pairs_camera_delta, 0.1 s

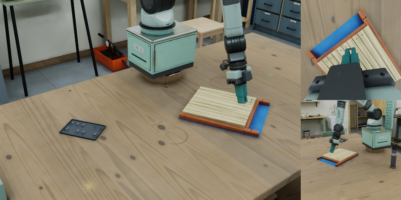R 358 -1 1395, 18 96 20, -78 27 -57, 6. Camera 778, 0 -87 -50

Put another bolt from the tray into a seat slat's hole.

position x=+12 y=+6 z=+11 rotation rx=+2.0 ry=+3.7 rz=-0.1 grip=-6
